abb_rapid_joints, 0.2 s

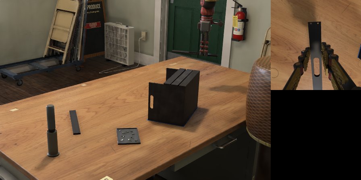R joints 17 19 49 67 -1 44 -44, 627 -189 232, 1 -1 -100, -46 89 -2, 30. Torso joints 344. Base. Camera -640 1611 778, 67 -66 -34, -70 -72 1
MoveAbsJ [17.4,18.6,48.7,67.5,-0.7,44.0,-43.9], vmax, fine, tool0;
g_MoveTo 30.2;
Set_torso [344.0];
Set_base [0.0,0.0,0.0];

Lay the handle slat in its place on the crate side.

MoveAbsJ [13.2,14.5,48.6,70.4,-0.2,45.9,-52.2], vmax, fine, tool0;
g_MoveTo 20.2;
Set_torso [341.4];
